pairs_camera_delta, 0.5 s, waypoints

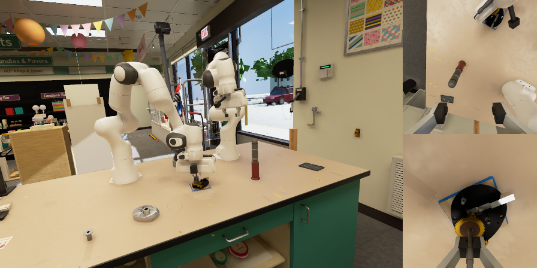R -24 228 1049, 7 98 19, 98 -3 -21, 7. L 158 -101 1060, 16 97 15, -64 -1 77, 62. Camera 1227, -7 -98 -18

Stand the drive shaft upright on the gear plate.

R: position x=+0 y=-1 z=+0 grip=+17 | L: position x=+0 y=+0 z=+0 rotation rx=+0.0 ry=+0.0 rz=-0.1
